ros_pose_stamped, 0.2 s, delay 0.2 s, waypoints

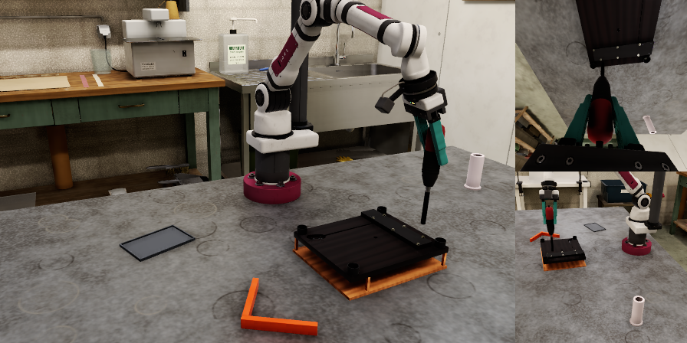R 482 144 243, 5 37 -93, -99 14 1, 34. Camera 1182 -538 537, -87 36 -34, 38 92 0
pose: {position: {x: 0.4816, y: 0.1438, z: 0.2430}, orientation: {x: -0.642, y: 0.743, z: 0.125, w: 0.139}}
gripper: {position: 0.0340}

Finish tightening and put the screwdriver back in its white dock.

pose: {position: {x: 0.5170, y: 0.1613, z: 0.2343}, orientation: {x: -0.730, y: 0.656, z: 0.142, w: 0.127}}
gripper: {position: 0.0000}
